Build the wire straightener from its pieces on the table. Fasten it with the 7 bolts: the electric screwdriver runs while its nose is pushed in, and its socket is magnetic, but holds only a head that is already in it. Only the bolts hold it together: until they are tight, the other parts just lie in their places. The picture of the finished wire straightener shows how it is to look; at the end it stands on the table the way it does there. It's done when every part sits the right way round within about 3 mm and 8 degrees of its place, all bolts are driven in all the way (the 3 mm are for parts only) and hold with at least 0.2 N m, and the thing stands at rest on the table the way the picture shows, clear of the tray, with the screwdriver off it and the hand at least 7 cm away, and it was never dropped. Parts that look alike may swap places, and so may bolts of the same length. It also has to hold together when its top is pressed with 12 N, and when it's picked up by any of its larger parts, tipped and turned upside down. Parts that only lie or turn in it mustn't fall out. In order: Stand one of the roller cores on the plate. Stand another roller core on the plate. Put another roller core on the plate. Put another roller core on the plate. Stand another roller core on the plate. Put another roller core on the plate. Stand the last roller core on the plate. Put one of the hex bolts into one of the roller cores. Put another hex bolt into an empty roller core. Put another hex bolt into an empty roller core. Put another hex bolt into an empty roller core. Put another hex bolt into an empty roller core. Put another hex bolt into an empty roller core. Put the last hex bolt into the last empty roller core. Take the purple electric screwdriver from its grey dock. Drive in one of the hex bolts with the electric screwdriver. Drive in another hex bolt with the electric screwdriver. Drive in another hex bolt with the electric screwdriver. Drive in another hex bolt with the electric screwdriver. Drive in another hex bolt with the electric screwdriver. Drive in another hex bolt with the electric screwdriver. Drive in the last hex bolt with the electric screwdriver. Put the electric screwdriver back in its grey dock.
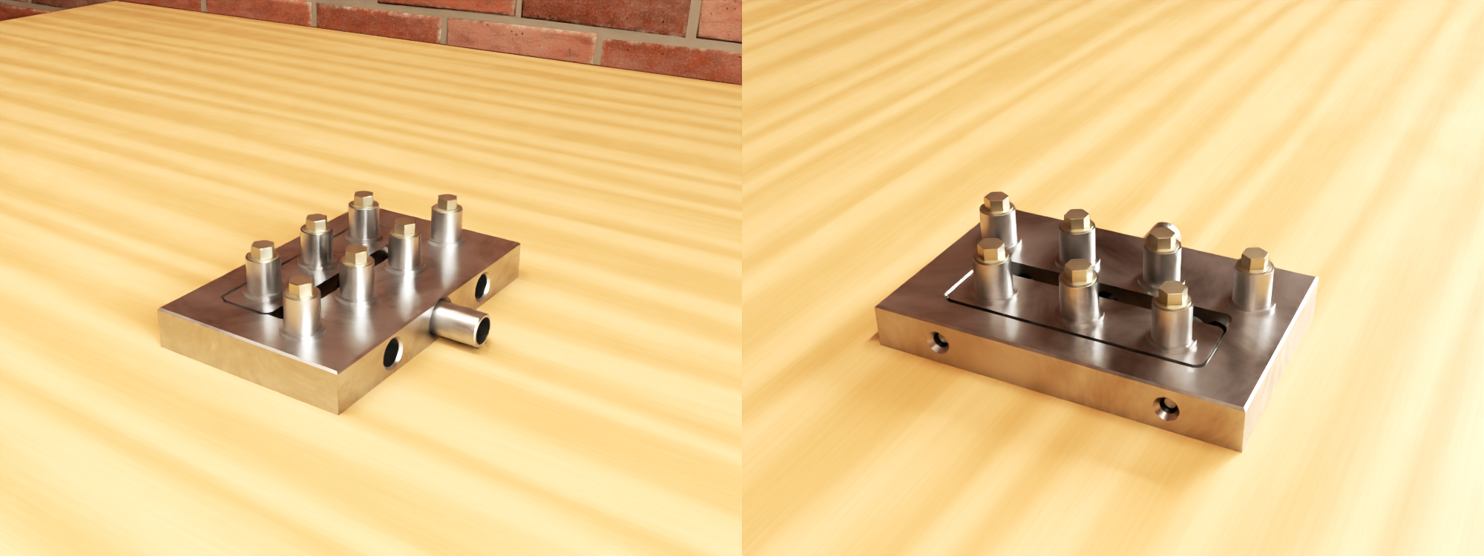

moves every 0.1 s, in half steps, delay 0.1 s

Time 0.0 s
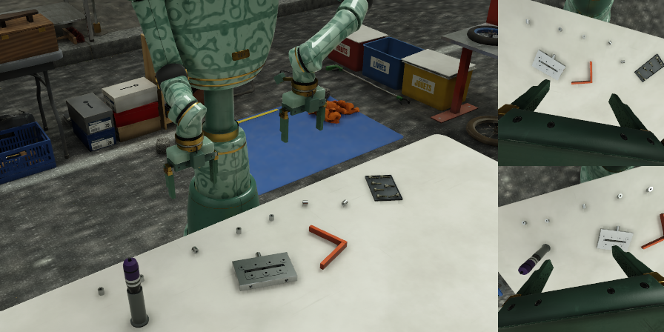C532 R465705552499600501584500555110e447658622 L537688593500600499583501556110e577612649

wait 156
E503499
E521492
E549481
E575472
E582469
E567475
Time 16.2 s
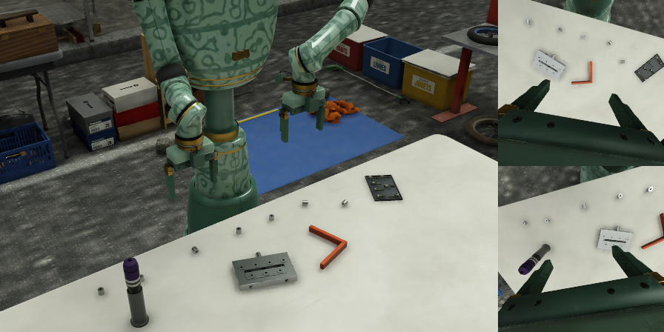C532 R465705552499600501584500555110e447658622 L537688593500600499583501556110e577612649

hold
hold
hold
hold
hold
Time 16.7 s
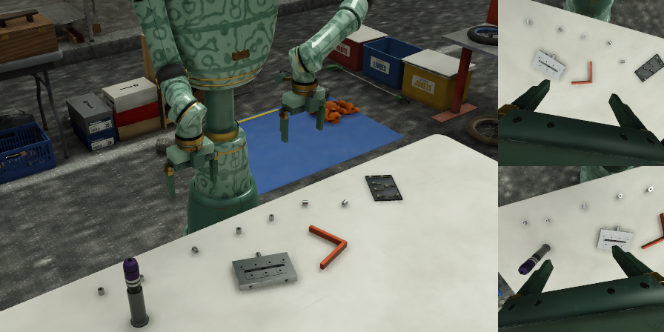C532 R465705552499600501584500555110e447658622 L537688593500600499583501556110e577612649

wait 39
B500498502
B499491511
B499480523
B498471533
B498466538
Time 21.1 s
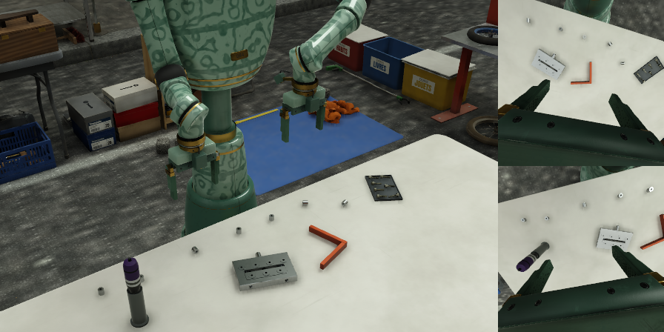C532 R466705548499600501580500560110e443658616 L536688593499600499579501561110e571612651

B498466539
B498471534
B499479524
R504498504 B500490511
hold
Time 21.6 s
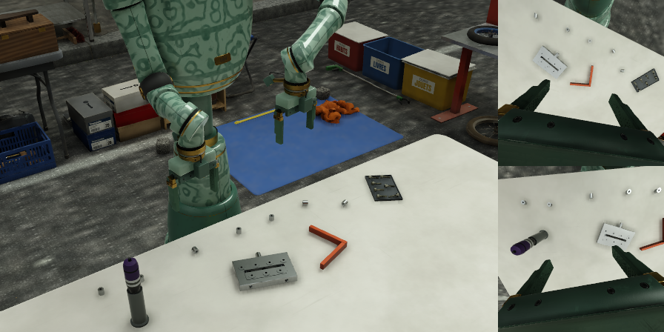C532 R468705540499600501573500568110e438658606 L532688592500600499572501569110e562612654

hold
L500498503
hold
hold
hold
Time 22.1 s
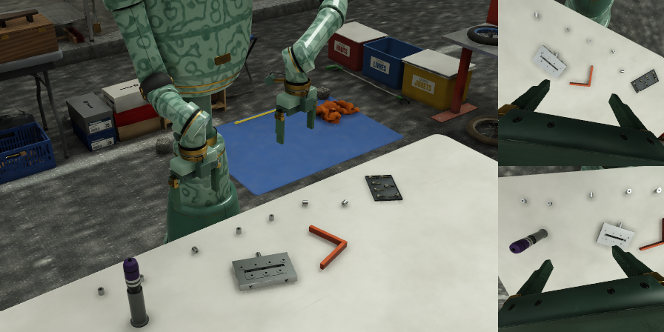C532 R468705540499600501573500568110e438658606 L532688593500600499572501569110e562611654

hold
hold
hold
hold
hold
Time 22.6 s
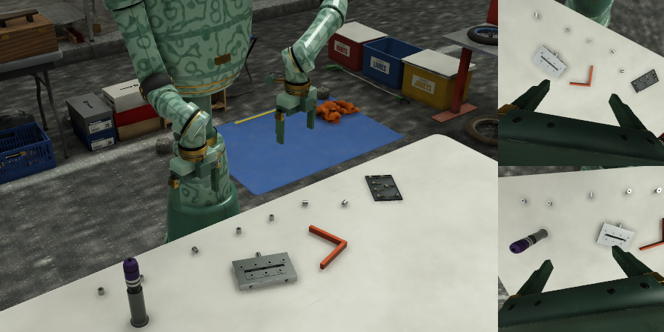C532 R468705540499600501573500568110e438658606 L532688593500600499572501569110e562611654

hold
hold
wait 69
L497500500499500501500
L492498500499500504500
L484498499497498509500e503500503
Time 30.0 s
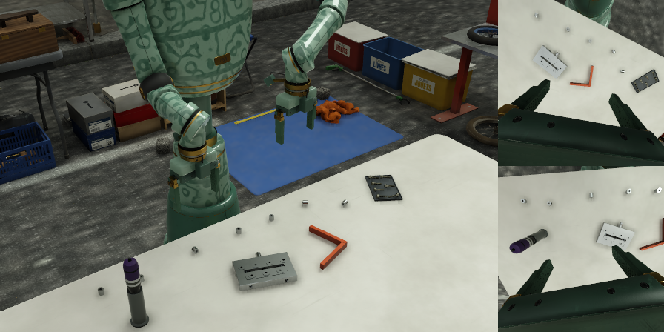C532 R468705540499600501573500568110e438658606 L532688593499600498572502569110e562612655

L479498496496496513500
L472494495493496519500e506500508
L466492492492496523500e507498510
L462488491491492527500e509500511
L457482490491490533500e510502515
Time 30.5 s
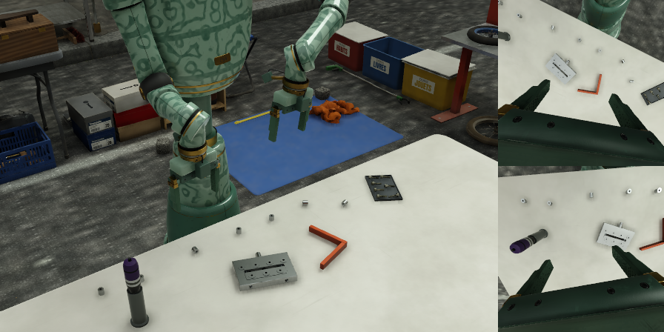C532 R468705540499600501573500568110e438658606 L523686591480598492566520572110e564612657

L451474484488488536500e510502515
L449468482486484539500e510502518
L450458477486480544500e512502519
L451448470486476547500e513504521
L458438466484472549500e513506524
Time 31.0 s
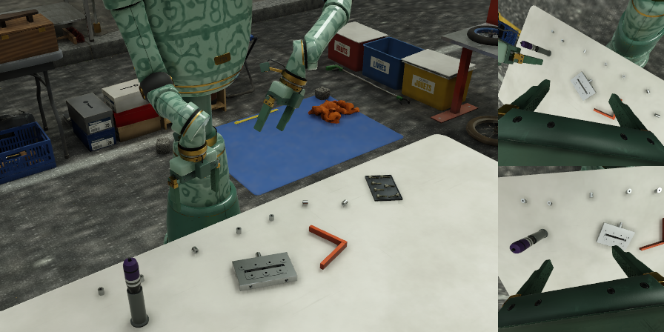C532 R468705540499600501573500568110e438658606 L511678585451584476544547576110e567612661

L469428460484466551500e513504526
L482418455485460554500e515502528
L496412452485456554500e515504531
L517410450486450556500e514504532
L541410448490444557500e512504534
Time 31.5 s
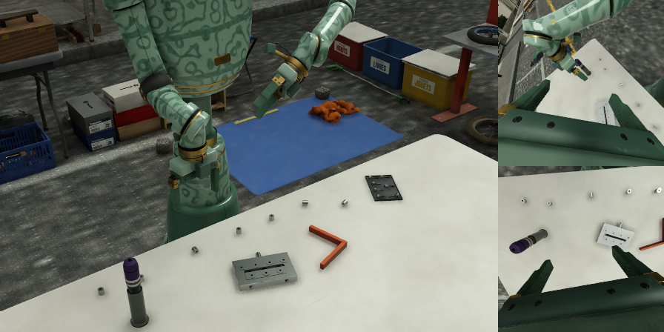C532 R468705540499600501573500568110e438658606 L506656573433548444486566574110e571612669

L561414450493440557500e512506534
L584424455496436557500
L602440465500434555500
L618458477506432552500e514500535
L630476491510428551500
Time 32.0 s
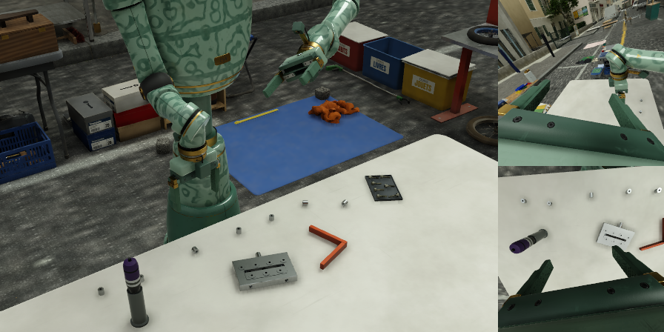C532 R468705540499600501573500568110e438658606 L528636561461517409420542542110e575612678

L636500507515428548500e510500537
L637518524521428548500e508500538
L629534542528430546500
L616544558531434546500e511492532
L605548569531436546500
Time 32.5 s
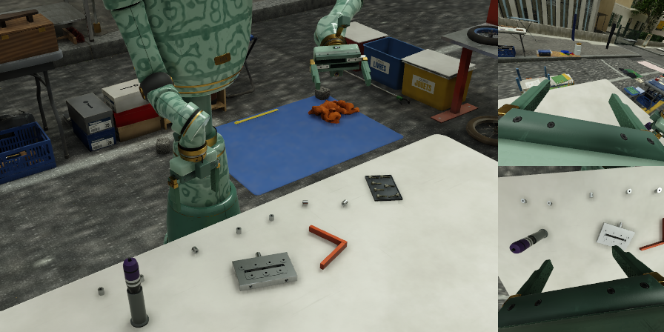C532 R468705540499600501573500568110e438658606 L567641568520534408403493476110e578611687

L589548578532438547500
L573540583531440546500
L556532583531442546500
L542524584528444546500e512468514
L528514581525448546500
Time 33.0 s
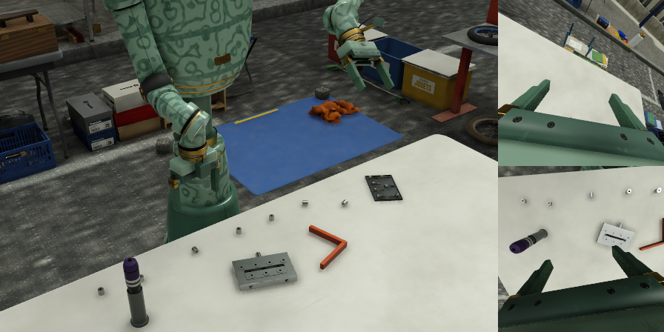C532 R468705540499600501573500568110e438658606 L587651590539571441441470425110e580605694

L518504580525450543500
L506498575524452539500
L498492572522456538500
L491486568522460535500
L485482566522464532500
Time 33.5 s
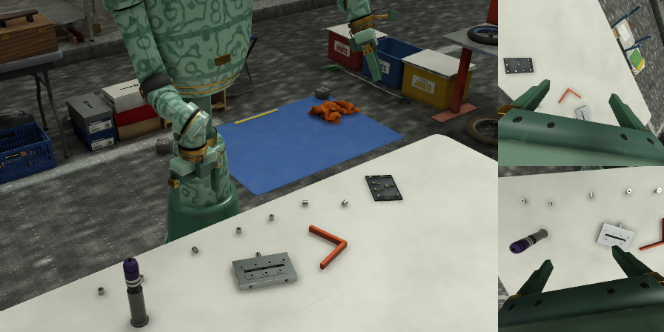C532 R468705540499600501573500568110e438659606 L589651609529591470485474405110e582597698

L482480560522468529500
L479476554519472526500e503480508
L479474549519476524500
L480474544516480521500
L480474539515482519500e500486508
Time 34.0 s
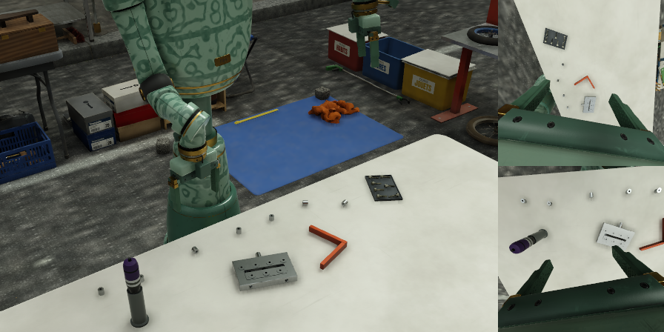C532 R468705540499600501573500568110e438659606 L584646624510599493516491402110e583591701

L481476534515486517500
L484478529512488514500
L485480524509490511500e500492506
L489482520509492508500
L491488516507494507500
